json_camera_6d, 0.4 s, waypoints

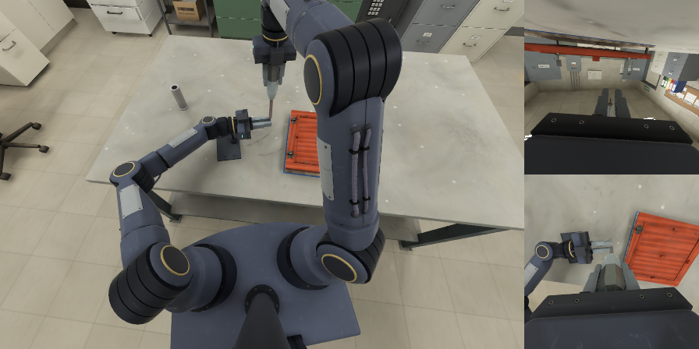R 32 -288 609, -1 45 89, 99 -13 7, 34. L 23 -205 771, 99 -13 7, -14 -88 45, 11. Base. Camera 688, 0 -45 -89
{"right": {"position": [0.032, -0.288, 0.609], "rotation": [-0.143, -0.883, 0.446, 0.990, -0.125, 0.070], "gripper": 0.034}, "left": {"position": [0.023, -0.205, 0.771], "rotation": [-0.002, 0.455, 0.890, -0.143, -0.881, 0.450], "gripper": 0.011}, "base": [0.000, 0.000, 0.000]}

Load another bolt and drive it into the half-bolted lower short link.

{"right": {"position": [0.050, -0.296, 0.598], "rotation": [-0.144, -0.884, 0.445, 0.990, -0.126, 0.070], "gripper": 0.001}, "left": {"position": [0.023, -0.205, 0.771], "rotation": [-0.001, 0.454, 0.891, -0.144, -0.882, 0.449], "gripper": 0.011}, "base": [0.000, 0.000, 0.000]}
